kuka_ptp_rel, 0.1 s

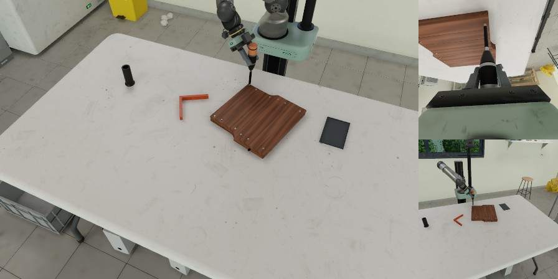R joints 75 44 84 117 -8 41 -66, 501 45 938, 21 63 -75, -95 31 0, 36. Torso joints 400. Base. Camera 1634 403 1849, -56 -29 -77, -42 91 -3

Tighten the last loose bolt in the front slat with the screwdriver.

PTP_REL {A1 -0.09, A2 0.07, A3 -0.14, A4 0.06, A5 -0.06, A6 -0.13, A7 -0.03}
GRIP(26.4)
